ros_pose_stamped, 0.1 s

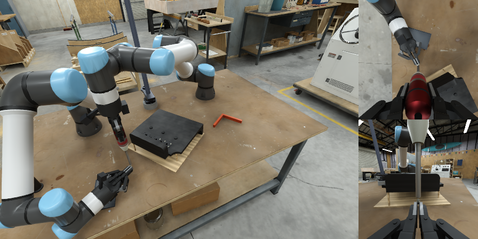R 553 -262 81, -50 87 0, 87 50 0, 3. L 540 -242 286, 0 0 -100, -100 -6 0, 37. Camera 1076 -218 724, -72 29 -63, 41 91 -5
right_pose: {position: {x: 0.5532, y: -0.2624, z: 0.0813}, orientation: {x: -0.353, y: -0.611, z: -0.354, w: 0.613}}
right_gripper: {position: 0.0028}
left_pose: {position: {x: 0.5405, y: -0.2418, z: 0.2865}, orientation: {x: 0.728, y: -0.685, z: 0.002, w: 0.002}}
left_gripper: {position: 0.0370}

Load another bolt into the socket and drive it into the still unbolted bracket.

right_pose: {position: {x: 0.5533, y: -0.2623, z: 0.0833}, orientation: {x: -0.353, y: -0.612, z: -0.354, w: 0.613}}
right_gripper: {position: 0.0034}
left_pose: {position: {x: 0.5405, y: -0.2418, z: 0.2876}, orientation: {x: 0.728, y: -0.685, z: 0.002, w: 0.002}}
left_gripper: {position: 0.0271}
